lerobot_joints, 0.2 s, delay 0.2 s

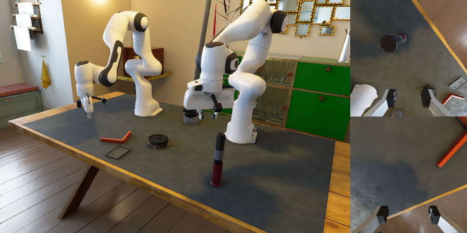R joints 24 10 -23 139 8 31 25, 550 -358 140, 0 0 -100, 50 87 0, 64. L joints 37 -15 -37 140 -10 52 52, 519 364 280, 1 -1 -100, 71 -71 1, 40. Camera 1394 772 633, -79 -51 -35, -55 83 3
{"right_j1.pos": 24.2, "right_j2.pos": 10.1, "right_j3.pos": -23.2, "right_j4.pos": 139.5, "right_j5.pos": 7.7, "right_j6.pos": 31.4, "right_j7.pos": 24.7, "right_grip.pos": 80, "left_j1.pos": 37.3, "left_j2.pos": -14.5, "left_j3.pos": -37.1, "left_j4.pos": 139.7, "left_j5.pos": -10.5, "left_j6.pos": 52.4, "left_j7.pos": 52.5, "left_grip.pos": 50}

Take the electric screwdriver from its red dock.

{"right_j1.pos": 24.2, "right_j2.pos": 10.1, "right_j3.pos": -23.2, "right_j4.pos": 139.5, "right_j5.pos": 7.7, "right_j6.pos": 31.5, "right_j7.pos": 24.7, "right_grip.pos": 80, "left_j1.pos": 35.5, "left_j2.pos": -7.8, "left_j3.pos": -43.1, "left_j4.pos": 135.6, "left_j5.pos": -7.2, "left_j6.pos": 50.4, "left_j7.pos": 37.5, "left_grip.pos": 70}
